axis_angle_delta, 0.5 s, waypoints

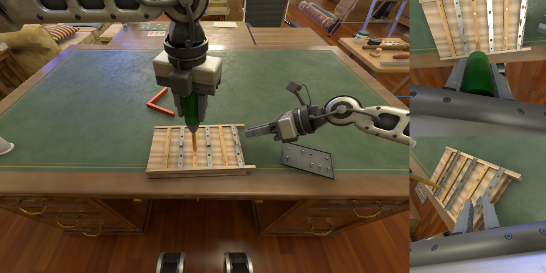R 443 -135 91, 26 75 -61, 73 -57 -39, 17. L 400 28 204, 0 0 -100, -31 -95 0, 38. Base. Head 0 50. Camera 117 0 460, 64 0 -77, 0 -100 0

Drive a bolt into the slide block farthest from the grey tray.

right position: -0.2 -5.8 -0.9; rotation: -0.46 0.54 -0.71 25.1; gripper: 1.2
left position: 0.0 0.0 0.1; rotation: -0.02 -1.00 -0.04 0.1; gripper: 0.0
